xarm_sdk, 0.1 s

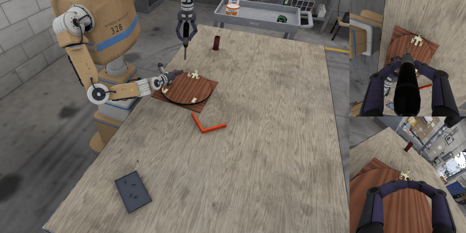R 400 46 93, 27 93 -23, 78 -8 62, 0, tips 0 -7 130, 0 6 130. L 405 115 268, 2 -3 -100, 94 34 1, 24, tips 0 20 146, 0 -21 147. Base. Camera 756 -962 824, -25 65 -71, 93 36 1
right.set_servo_cartesian([399.6, 45.6, 92.9, 110.2, -49.0, 148.2])
right.set_gripper_position(0)
right.move_thumb(0.0, -6.8, 129.7)
right.move_index(0.0, 5.8, 130.5)
left.set_servo_cartesian([404.5, 115.0, 267.8, 179.4, 2.3, 109.7])
left.set_gripper_position(160)
left.move_thumb(0.0, 19.7, 145.6)
left.move_index(0.0, -20.6, 146.5)
base.move(0.0, 0.0, 0.0)

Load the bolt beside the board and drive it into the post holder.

right.set_servo_cartesian([395.3, 61.0, 97.5, 107.1, -63.0, 143.7])
right.move_thumb(0.0, 0.1, 124.5)
right.move_index(0.0, -6.7, 122.2)
left.set_servo_cartesian([404.4, 115.3, 268.5, 179.4, 2.3, 109.7])
left.set_gripper_position(60)
left.move_thumb(0.0, -4.5, 134.4)
left.move_index(0.0, 14.2, 128.6)
